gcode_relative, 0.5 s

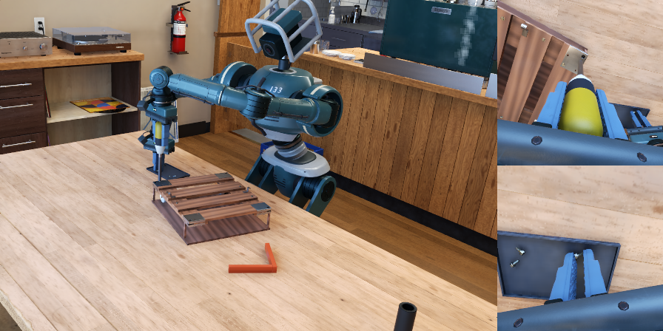R 394 -256 15, 1 0 -100, 39 -92 0, 11. L 542 -30 221, -1 1 -100, 1 -100 -1, 35. Base. Camera 1506 1363 803, -65 -66 -36, -73 68 8

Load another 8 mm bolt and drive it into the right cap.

T1 G91 G1 X0.0 Y0.0 Z0.0 A0.0 B0.0 C0.0 S8.1
T2 G91 G1 X0.7 Y0.1 Z-6.1 A0.0 B0.0 C0.0 S0.0
